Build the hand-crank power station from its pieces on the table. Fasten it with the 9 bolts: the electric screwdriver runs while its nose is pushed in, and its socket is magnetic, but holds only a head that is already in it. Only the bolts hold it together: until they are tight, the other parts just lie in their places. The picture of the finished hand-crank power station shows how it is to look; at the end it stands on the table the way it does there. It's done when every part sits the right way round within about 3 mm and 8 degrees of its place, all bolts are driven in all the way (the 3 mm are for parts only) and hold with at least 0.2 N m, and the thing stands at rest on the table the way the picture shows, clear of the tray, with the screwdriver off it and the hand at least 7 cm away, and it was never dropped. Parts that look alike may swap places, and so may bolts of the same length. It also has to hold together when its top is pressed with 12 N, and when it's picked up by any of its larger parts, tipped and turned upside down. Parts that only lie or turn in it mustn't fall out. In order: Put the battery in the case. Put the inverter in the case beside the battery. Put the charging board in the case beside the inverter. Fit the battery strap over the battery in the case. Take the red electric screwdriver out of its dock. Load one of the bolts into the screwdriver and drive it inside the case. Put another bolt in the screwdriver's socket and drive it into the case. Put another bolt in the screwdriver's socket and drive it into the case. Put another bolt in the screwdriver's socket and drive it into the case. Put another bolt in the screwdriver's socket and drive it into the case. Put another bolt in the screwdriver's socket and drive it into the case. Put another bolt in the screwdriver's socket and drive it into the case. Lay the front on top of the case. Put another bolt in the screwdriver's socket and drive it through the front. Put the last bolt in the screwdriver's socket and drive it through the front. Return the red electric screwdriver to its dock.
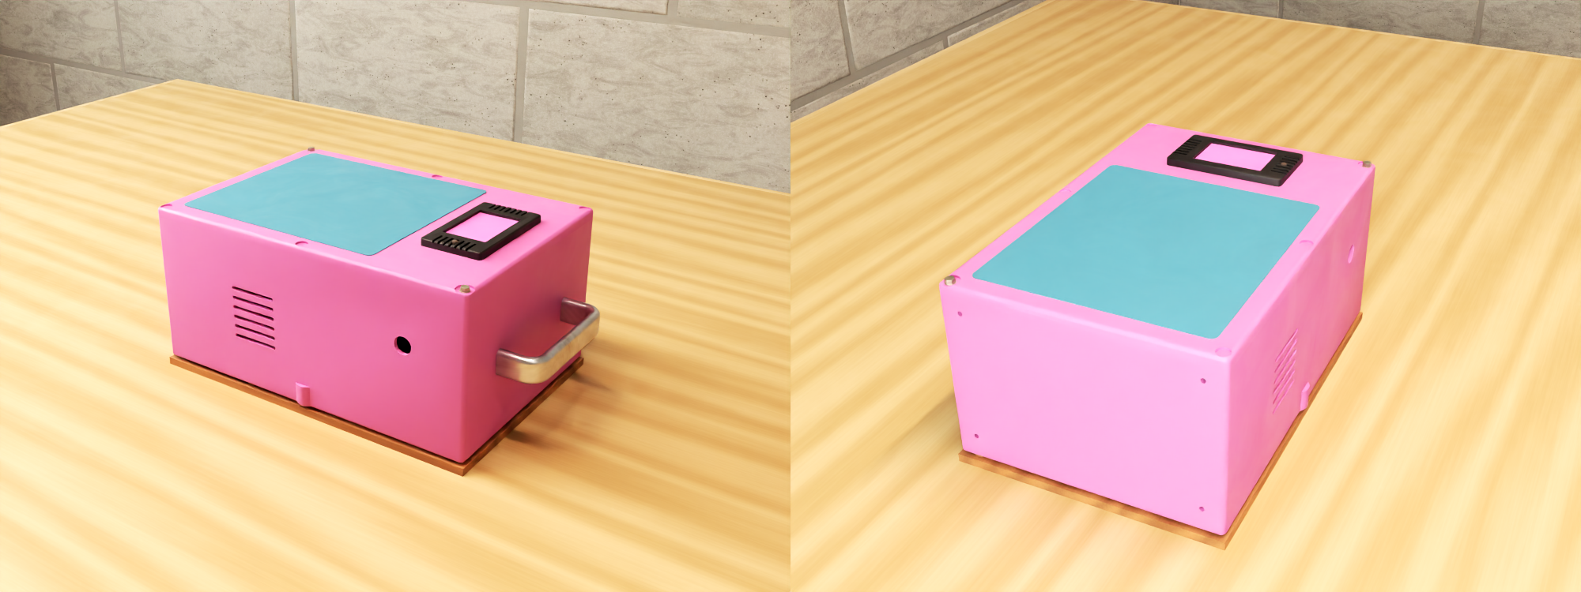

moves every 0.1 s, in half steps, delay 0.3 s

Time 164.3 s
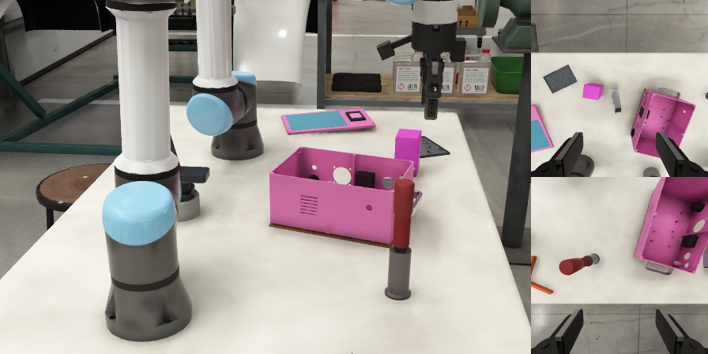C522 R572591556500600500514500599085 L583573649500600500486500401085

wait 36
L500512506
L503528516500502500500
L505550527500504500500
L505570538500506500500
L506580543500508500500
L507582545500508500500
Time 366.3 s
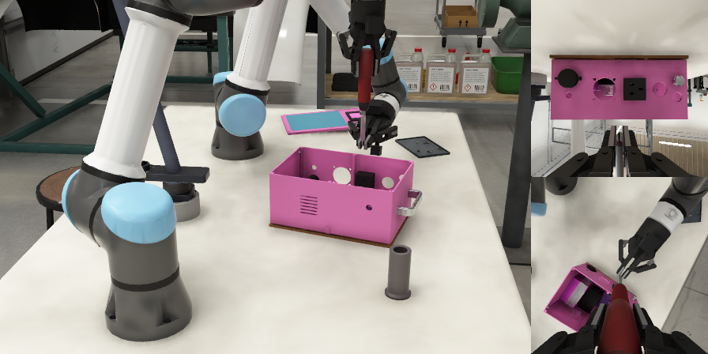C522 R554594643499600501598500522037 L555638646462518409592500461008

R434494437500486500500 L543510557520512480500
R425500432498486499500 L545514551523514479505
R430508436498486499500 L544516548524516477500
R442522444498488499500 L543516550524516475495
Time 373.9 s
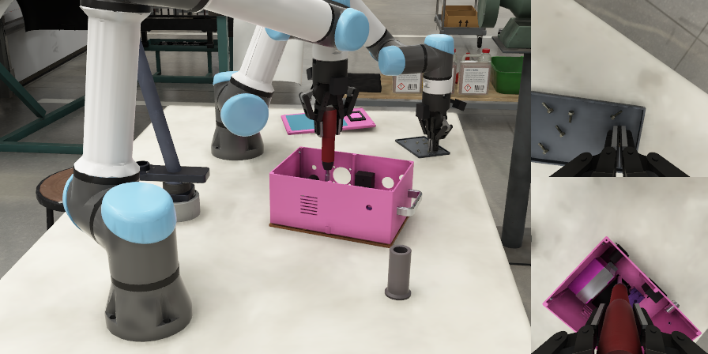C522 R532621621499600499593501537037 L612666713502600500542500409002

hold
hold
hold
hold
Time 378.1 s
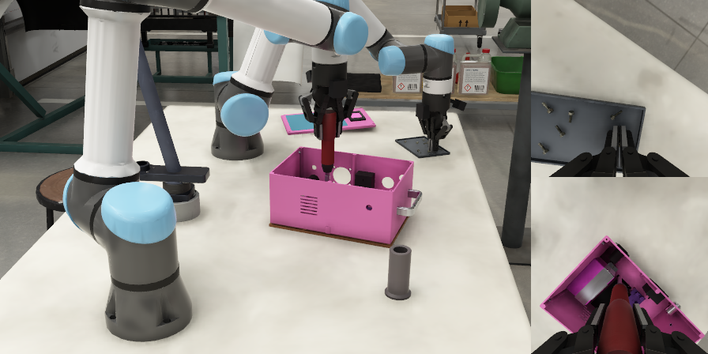C522 R532623621499600500593500537037 L612666713502600500542500409002

hold
R499510497
hold
R500508500
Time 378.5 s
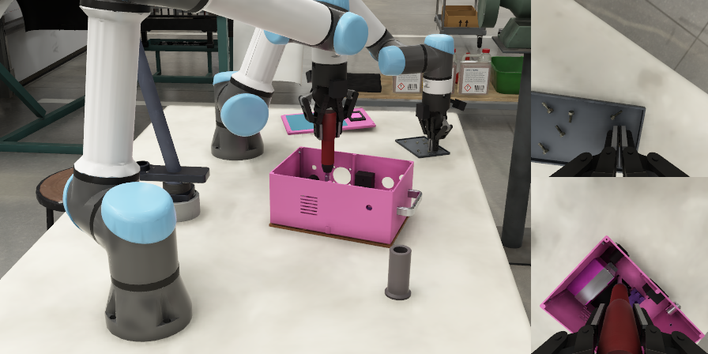C522 R532623621500600500593500537037 L612666713502600500542500409002

hold
hold
hold
hold
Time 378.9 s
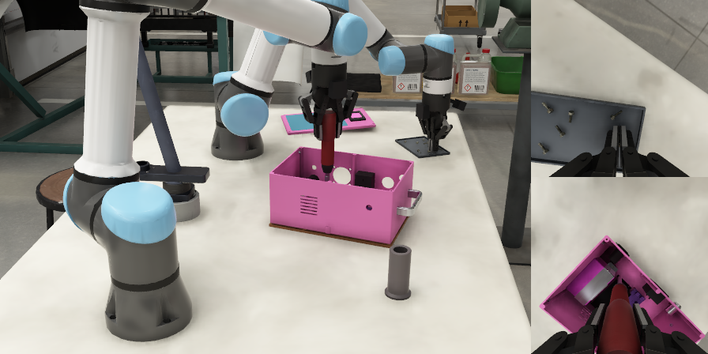C522 R532623621500600500593500537037 L612666713502600500542500409002

hold
R501510498
hold
hold
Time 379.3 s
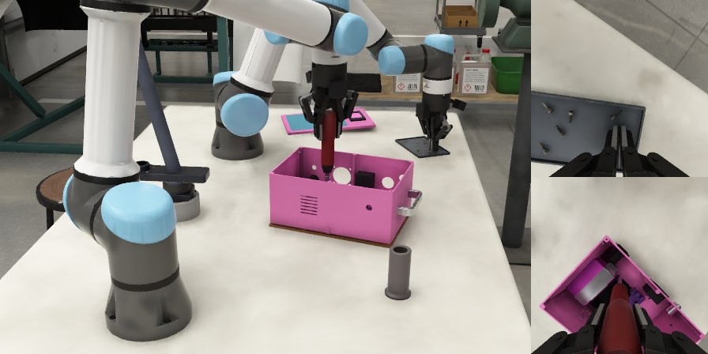C522 R532623621500600500593500537037 L612666713502600500542500409002

hold
hold
hold
hold
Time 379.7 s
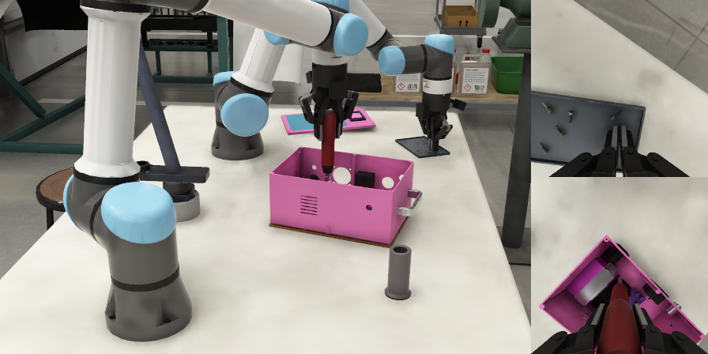C522 R532623621499600500593500537037 L612666713502600500542500409002

hold
R500510500
hold
hold
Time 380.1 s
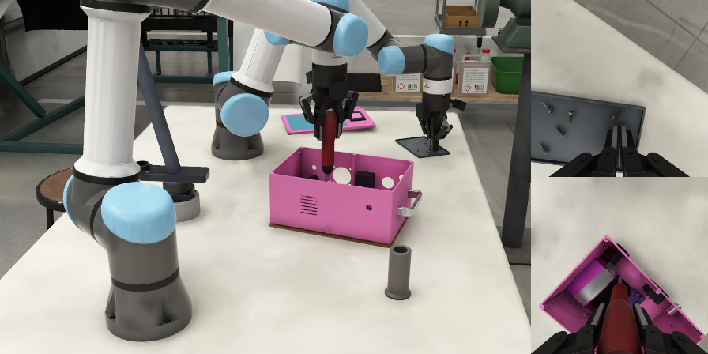C522 R532623621499600500593500537037 L612666713502600500542500409002

hold
hold
hold
hold
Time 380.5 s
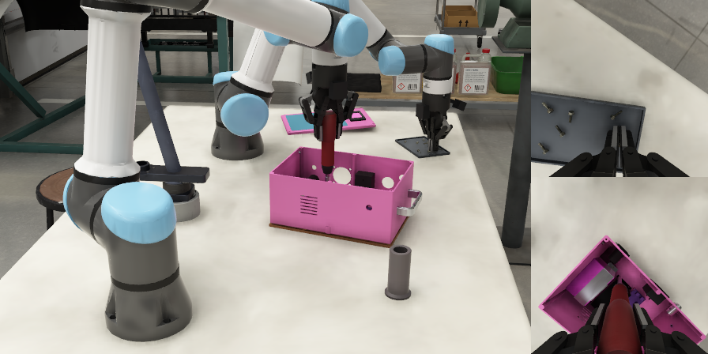C522 R532624621499600500593500537037 L612666713502600500542500409002

hold
hold
hold
hold
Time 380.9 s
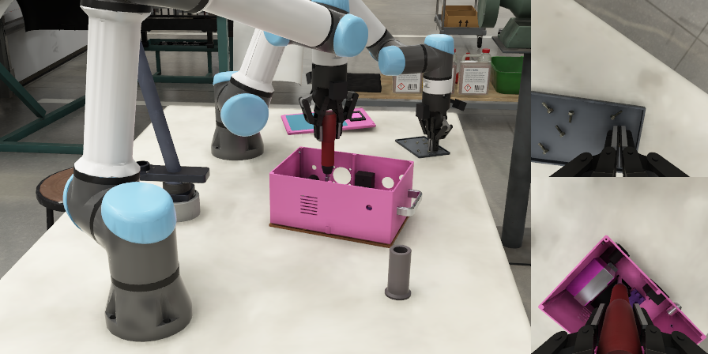C522 R532624621499600500593500537037 L612666713502600500542500409002

hold
hold
hold
hold
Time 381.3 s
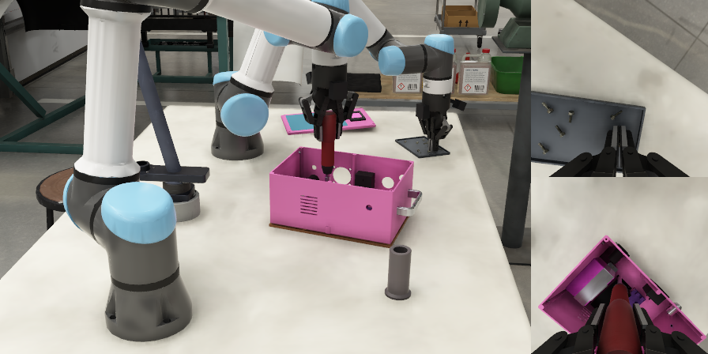C522 R532624621499600500593500538037 L612666713502600500542500409002

hold
R500500500 L498492499
R498482499 L495472496497498501500
R498464499 L487458484493496506500
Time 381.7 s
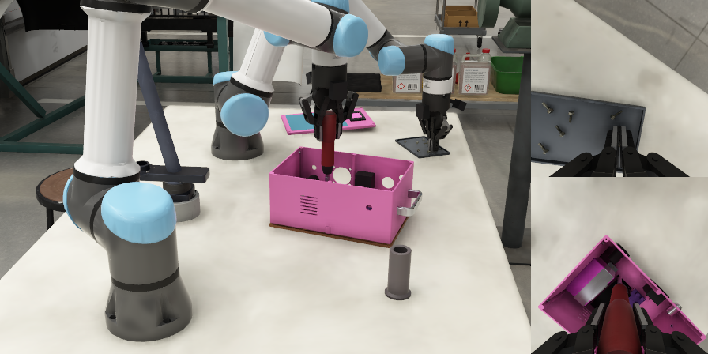C522 R532624621499600500593500537037 L612666713502600500542500409002

R500444500 L471458468486492514500
R502434501 L460468453480488520500
R502430501 L456478447476486523500
R500428500 L456484447476486525500
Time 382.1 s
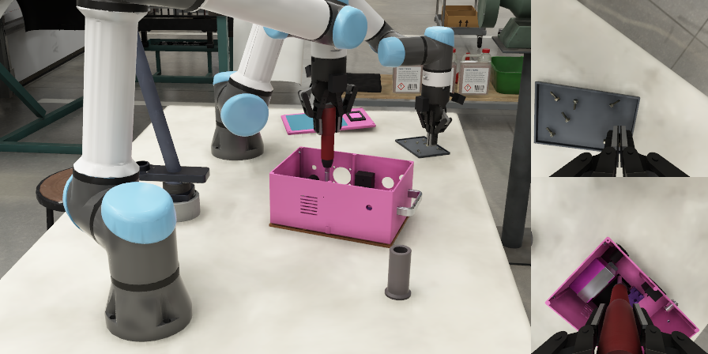C522 R531616621500600500593500537037 L608659709497600495546497411002

R502426501 L456484447474486524500
R503426503 L454484445473486526500
R506426507500502500500 L454484447474486524500
R519434518500508500500 L454484447474486524500
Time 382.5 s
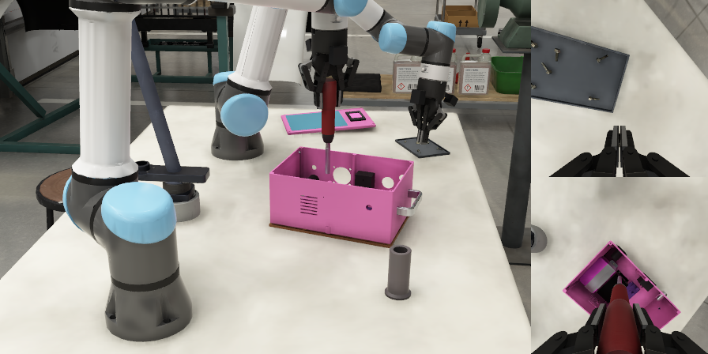C522 R532601621500600500593500537037 L599654698482596477556491417002

R543458539499520502500 L456482447474486524500
R561480559499528502500 L454484447474488524500
R567490566500532500500 L454484447474488524500
R566492565503532499500 L454486447476486525500
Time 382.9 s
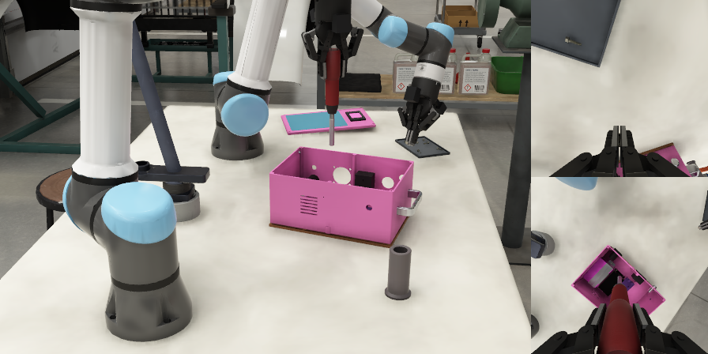C522 R536587626500600500596500530037 L589651686469585457566487426002

R556494555503526499500 L455486449476486525500
R542500541503520499500 L455484449474486524500
R523512524502512501500 L455484449475486523500
R511516510 L455484449475484523500
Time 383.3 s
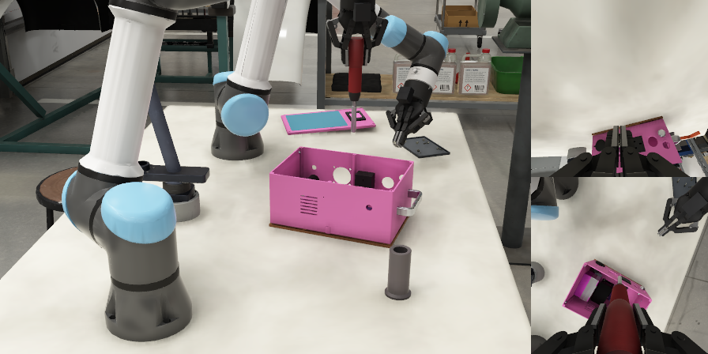C522 R550586639500600501600500507037 L579647674461570440575487435002

R503510503 L455482449476484525500
R500500500501500498500 L457482448476486525500
L457482448475486523500
L457484450475486523500
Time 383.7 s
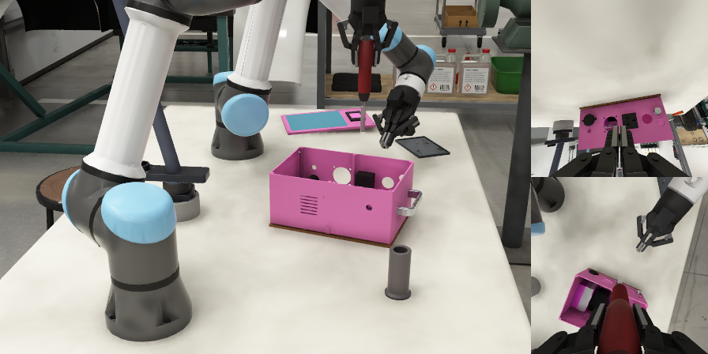C522 R554588643499600501600501502037 L569644662458550425584490446002

L455484449475486523500
L461486456477488521500
L472488466483490517500
L482492479490494511500
